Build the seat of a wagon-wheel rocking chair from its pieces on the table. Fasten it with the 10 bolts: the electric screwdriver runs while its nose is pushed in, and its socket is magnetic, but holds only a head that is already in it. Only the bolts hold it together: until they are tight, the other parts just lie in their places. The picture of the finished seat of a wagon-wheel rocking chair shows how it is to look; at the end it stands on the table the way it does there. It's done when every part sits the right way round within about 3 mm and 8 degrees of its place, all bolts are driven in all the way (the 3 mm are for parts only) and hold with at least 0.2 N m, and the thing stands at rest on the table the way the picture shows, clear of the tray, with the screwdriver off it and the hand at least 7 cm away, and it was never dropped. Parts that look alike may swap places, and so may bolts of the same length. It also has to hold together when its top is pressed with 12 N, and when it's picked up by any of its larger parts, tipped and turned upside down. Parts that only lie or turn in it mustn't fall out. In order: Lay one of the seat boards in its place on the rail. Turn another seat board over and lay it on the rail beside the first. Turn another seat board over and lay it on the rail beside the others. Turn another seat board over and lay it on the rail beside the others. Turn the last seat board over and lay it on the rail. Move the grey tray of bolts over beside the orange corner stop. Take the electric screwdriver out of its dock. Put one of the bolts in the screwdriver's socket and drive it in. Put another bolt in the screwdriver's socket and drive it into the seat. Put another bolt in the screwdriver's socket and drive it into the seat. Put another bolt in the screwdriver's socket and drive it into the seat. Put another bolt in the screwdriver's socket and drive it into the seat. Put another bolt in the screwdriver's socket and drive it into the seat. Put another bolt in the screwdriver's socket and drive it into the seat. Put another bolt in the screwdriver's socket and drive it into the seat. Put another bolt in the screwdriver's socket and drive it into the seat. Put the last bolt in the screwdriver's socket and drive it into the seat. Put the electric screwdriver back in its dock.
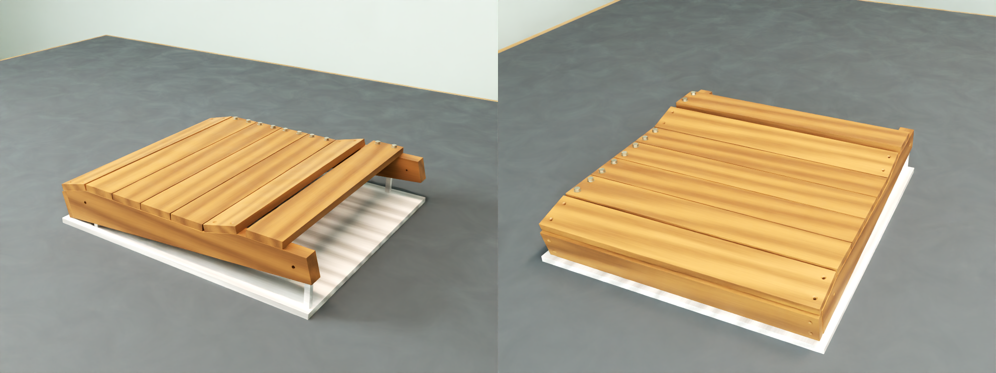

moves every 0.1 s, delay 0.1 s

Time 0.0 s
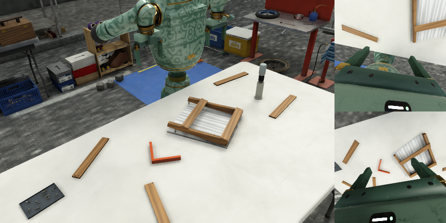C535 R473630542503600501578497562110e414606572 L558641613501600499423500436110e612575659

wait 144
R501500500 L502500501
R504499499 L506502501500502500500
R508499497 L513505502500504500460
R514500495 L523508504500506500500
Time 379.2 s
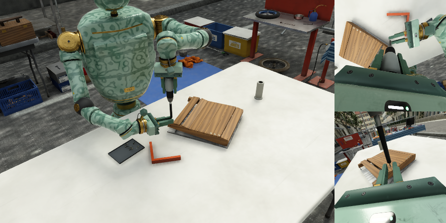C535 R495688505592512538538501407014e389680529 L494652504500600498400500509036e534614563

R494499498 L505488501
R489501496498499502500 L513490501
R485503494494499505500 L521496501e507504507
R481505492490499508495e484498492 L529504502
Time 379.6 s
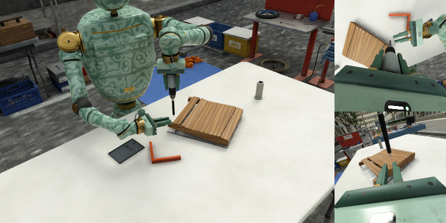C535 R491689504591515538539500408014e387680528 L498648504500600498400500509036e535612564

R477509492486498512500 L536512503
R475514492482496515500 L540517503
R474516493479495518500 L541518503
R474518494478494520500 L541520503
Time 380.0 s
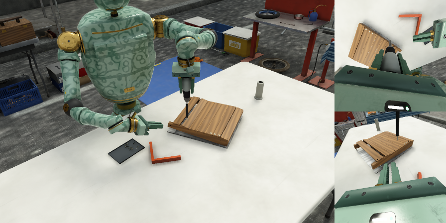C535 R481694500584542535543487411008e378677523 L515654505499600498400500509036e541618569

R473518494478492520500 L540520503
R473517493479491521500 L535518503
R473517493480490522500 L527516502
R472516493481489522500 L518512501
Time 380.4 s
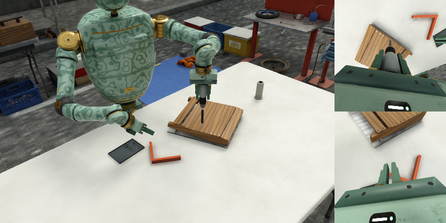C535 R470702498561575524559476423008e372670516 L531663505499600499400500509036e545625574

R472515493483489522500 L509508501
R472515493484488522500 L503503501
R472515493485487523500e511489492 L501500501
R476514494487489521500
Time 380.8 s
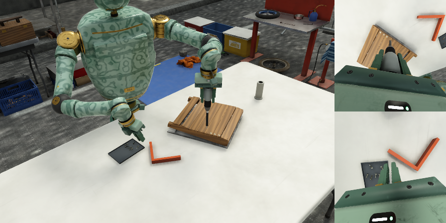C535 R457709495529595510579482441008e373663510 L535667505500600498400500509036e546628575

R481512495490491518500
R487510497493493513500 L499498500
R492507498496495508500
R496503499498498505500
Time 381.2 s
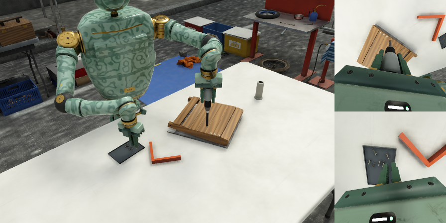C535 R450714493505600499588496453008e377660508 L535667505500600498400500509036e546628575

hold
R500500501500500500500
hold
hold
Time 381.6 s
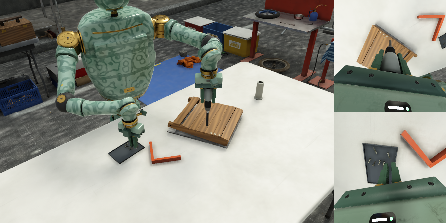C535 R449715493502600498589498454008e379660508 L535667505500600498400500509036e545628575

R500499501
hold
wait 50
R500500501500499500500
R501502503500492500500 L500501501
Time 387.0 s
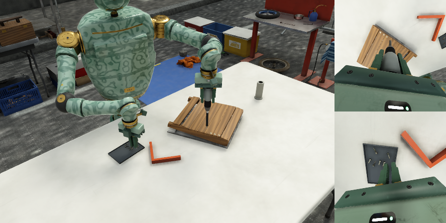C535 R450715493502600498589498454008e379660508 L535667505500600498400500509036e545628575

R503506505500484500500 L500503501
R504509507500480500500 L499507500e498509500
R503511507500480500500 L499510500
R502510505500487500500 L500508500
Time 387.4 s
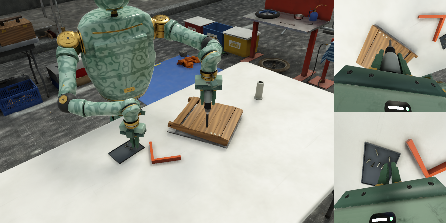C535 R451718495502600499597498477008e380661509 L535670505500600498400500509036e545630575

R501506502 L500505501
R500503500 L500504501
R499502500500500500503 L501503500
R499501501500500500503 L499501501
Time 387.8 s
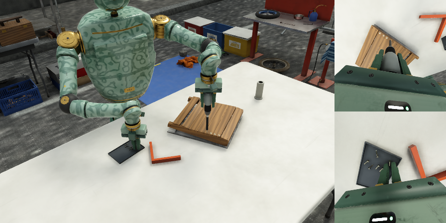C535 R452721495502600499599498484009e381663510 L535673505500600498400500509036e545633576

R500500501500500500495 L497501502
R499500501 L497501501
R498500503 L499500498
R498500504 L501498498
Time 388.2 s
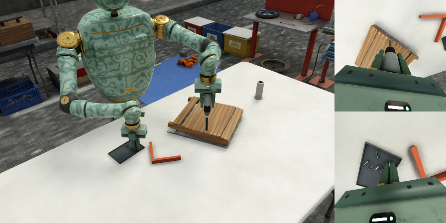C535 R451721496502600499599498484003e381663510 L535673505500600498400500509036e545633576

R500500504 L502498501
L500498503
R501499500500500500505 L497498503
R500499499 L498499500
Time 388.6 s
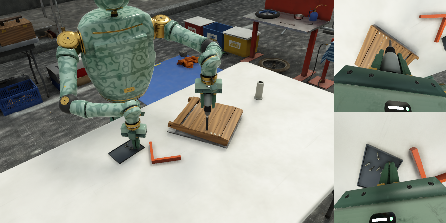C535 R451721497502600499599498484003e380663510 L535673505500600498400500509036e545633576

R499499499 L501499497
R500501499 L501498500
R500503500 L500498504
R500503501 L500500503
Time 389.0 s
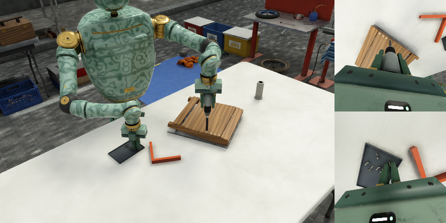C535 R452722496502600499599498484006e381663510 L535673505500600499400500509036e544633575

L500501500
L499500499
hold
hold
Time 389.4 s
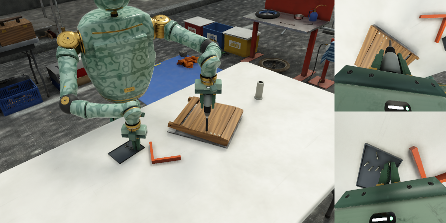C535 R452722496502600499599498484006e381663511 L535674505500600498400500509036e545634576

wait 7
R499501501500500500503 L500499500
R499501501500500500503 L500501500
R500501501500500500503 L499503500
L499504501
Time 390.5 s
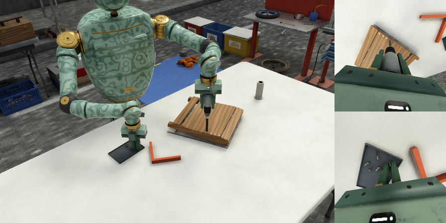C535 R451722496502600499599498484008e380664511 L535675505500600498400500509036e545634576

R500501500500500500491 L500505501
L500506500
L500505500
hold
